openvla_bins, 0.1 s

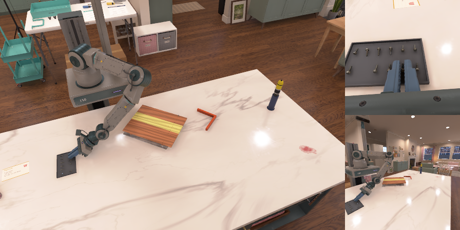R -548 218 1251, -80 58 14, -36 -65 67, 6. Base. Camera 1047, -1 -71 -70

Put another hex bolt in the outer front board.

129 122 122 128 128 128 0 128 128 128
